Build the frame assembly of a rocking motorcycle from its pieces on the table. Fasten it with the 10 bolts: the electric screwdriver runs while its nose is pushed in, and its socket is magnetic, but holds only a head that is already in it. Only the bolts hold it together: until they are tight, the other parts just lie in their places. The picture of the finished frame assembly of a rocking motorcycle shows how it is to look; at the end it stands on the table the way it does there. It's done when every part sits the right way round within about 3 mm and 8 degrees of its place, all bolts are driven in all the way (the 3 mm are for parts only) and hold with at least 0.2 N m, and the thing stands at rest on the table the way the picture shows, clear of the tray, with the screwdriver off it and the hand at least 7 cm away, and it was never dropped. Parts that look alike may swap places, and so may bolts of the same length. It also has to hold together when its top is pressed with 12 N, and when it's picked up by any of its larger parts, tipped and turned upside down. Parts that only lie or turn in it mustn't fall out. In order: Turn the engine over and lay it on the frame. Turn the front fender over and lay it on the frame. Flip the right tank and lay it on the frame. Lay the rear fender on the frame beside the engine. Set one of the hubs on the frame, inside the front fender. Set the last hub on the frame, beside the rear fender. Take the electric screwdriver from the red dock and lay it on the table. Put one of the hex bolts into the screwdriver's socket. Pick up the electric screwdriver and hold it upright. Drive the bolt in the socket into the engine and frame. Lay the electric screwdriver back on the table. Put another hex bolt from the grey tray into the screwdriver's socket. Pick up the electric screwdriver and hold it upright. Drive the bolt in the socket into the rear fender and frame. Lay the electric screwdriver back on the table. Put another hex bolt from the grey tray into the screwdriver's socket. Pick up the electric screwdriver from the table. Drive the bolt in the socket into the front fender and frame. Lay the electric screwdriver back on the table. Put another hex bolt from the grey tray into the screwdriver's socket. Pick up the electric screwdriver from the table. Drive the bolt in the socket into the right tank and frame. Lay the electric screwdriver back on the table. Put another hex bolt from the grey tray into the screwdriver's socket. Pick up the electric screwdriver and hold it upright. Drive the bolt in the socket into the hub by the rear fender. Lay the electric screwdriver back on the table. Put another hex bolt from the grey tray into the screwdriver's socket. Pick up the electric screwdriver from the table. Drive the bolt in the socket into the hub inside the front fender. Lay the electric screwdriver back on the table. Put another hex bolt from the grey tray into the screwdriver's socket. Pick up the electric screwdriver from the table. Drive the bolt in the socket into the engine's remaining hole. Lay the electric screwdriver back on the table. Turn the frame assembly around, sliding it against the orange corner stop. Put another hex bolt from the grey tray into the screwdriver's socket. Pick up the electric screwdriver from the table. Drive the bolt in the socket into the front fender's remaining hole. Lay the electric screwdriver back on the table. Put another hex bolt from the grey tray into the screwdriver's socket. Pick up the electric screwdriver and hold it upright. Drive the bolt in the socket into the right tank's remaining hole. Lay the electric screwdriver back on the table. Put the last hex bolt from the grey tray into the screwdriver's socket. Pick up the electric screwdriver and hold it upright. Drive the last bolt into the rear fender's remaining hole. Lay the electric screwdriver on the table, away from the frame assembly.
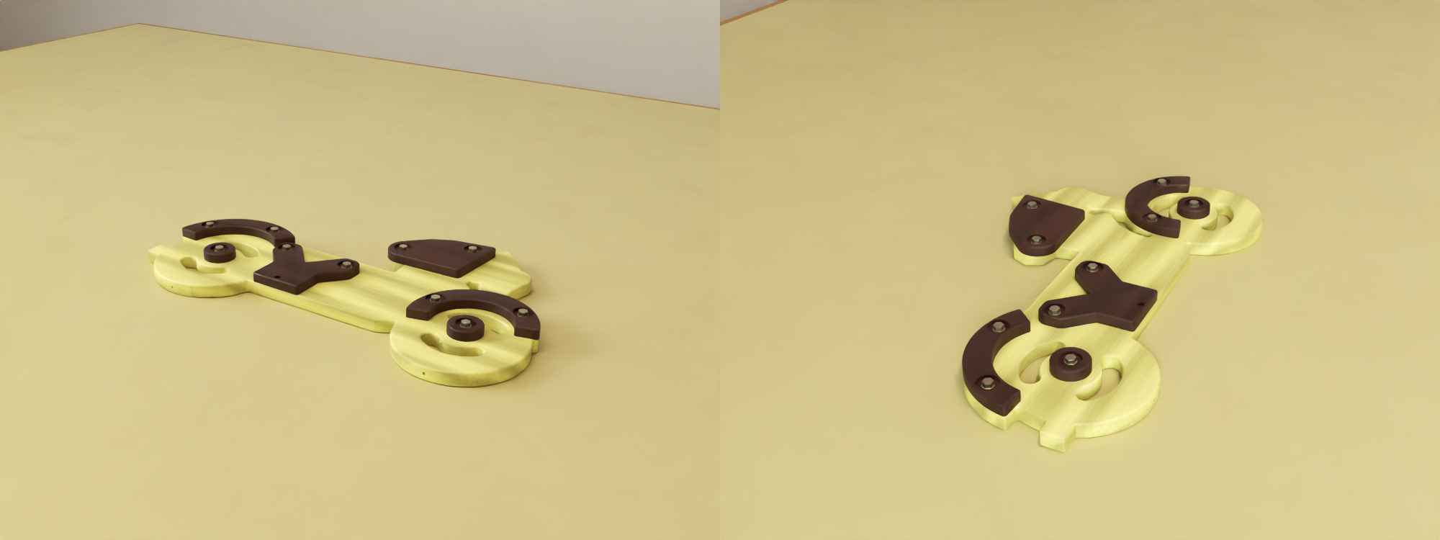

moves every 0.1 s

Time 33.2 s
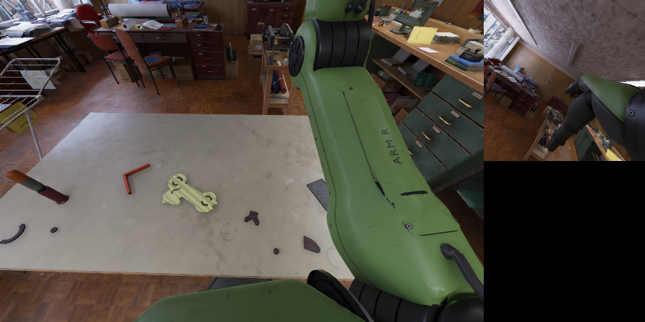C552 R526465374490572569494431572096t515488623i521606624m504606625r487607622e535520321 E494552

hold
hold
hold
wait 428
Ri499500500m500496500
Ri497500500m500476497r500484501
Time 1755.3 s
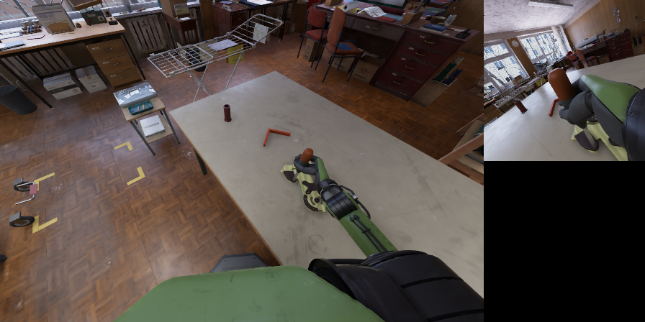C554 R558628344431544558558486580003t515546622i524565624m506561623r490544557e603609229 E495554

R501506501t497518492
hold
hold
hold
hold
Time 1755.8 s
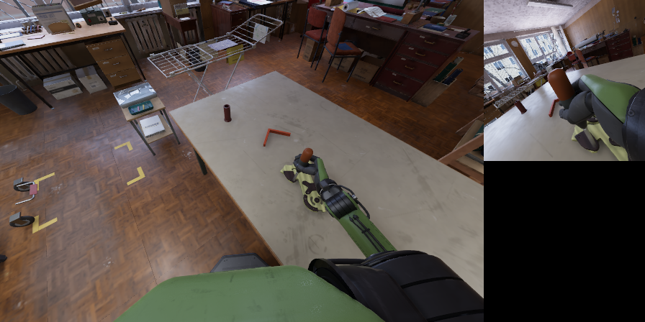C554 R557628344431544558559486580003t515545622i524565624m506561623r490544557e603610229 E495554

hold
hold
R502507501
hold
hold
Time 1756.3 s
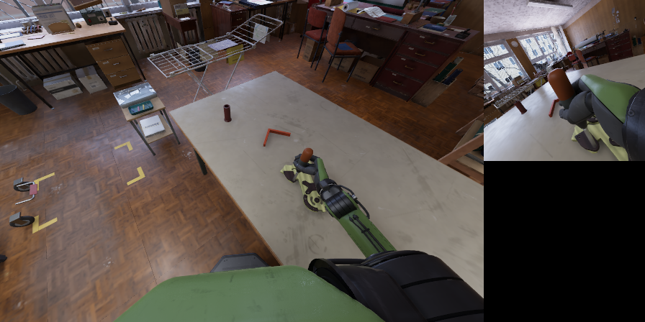C554 R558628344431544558559486580003t515545622i524565624m506561623r490544557e603610230 E495554

hold
R502506500
hold
hold
hold
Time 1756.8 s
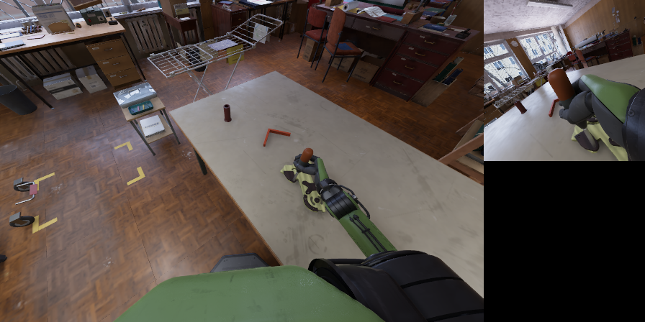C554 R558628344431544558559486580003t515545622i524565624m506561623r490544557e603609229 E495554

hold
hold
hold
hold
hold
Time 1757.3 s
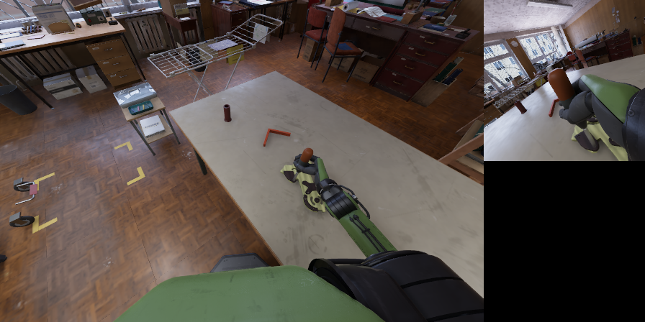C554 R558628344431544558559486580003t515545622i524565624m506561623r490544557e603609229 E495554

hold
hold
hold
hold
hold
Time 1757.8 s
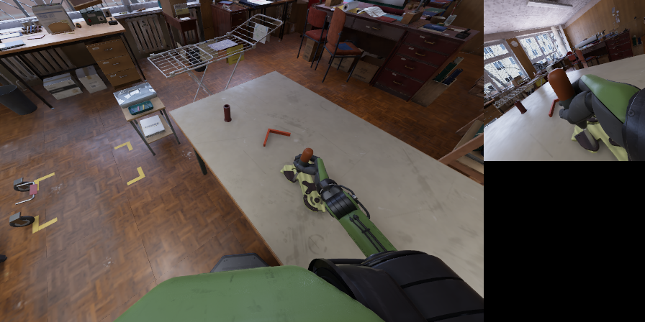C554 R558628344431544558559486580003t515545622i524565624m506561623r490544557e603609229 E495554

hold
hold
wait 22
R502506501
R502504502499502501500
R502503503498503501500
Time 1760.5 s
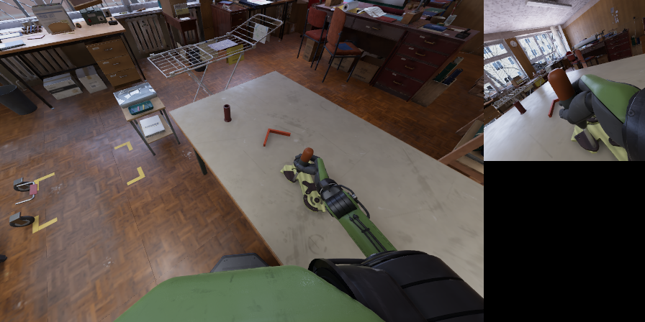C554 R558628344432544558560487579003t515545622i524565624m506561623r490544557e603610230 E495554

R502501503498503501500
R501501503498503500500
R500503504498504499500
R498503504497505499500
R498503504497505498500
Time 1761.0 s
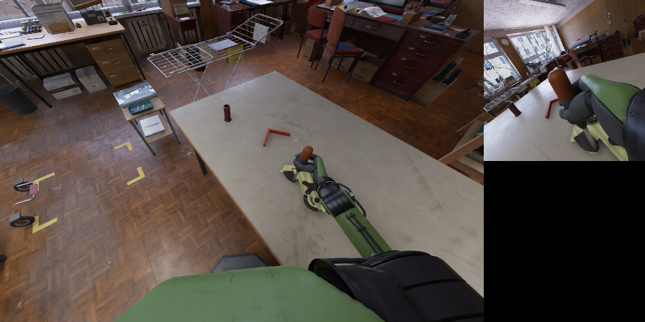C554 R557627346436547561564489576003t514545622i524565624m506561623r490545557e600612230 E495554

R497503505497505498500
R497504507497506498500t498518492
R497504507496506497500
R497503507495505497500
R497503508495505497500
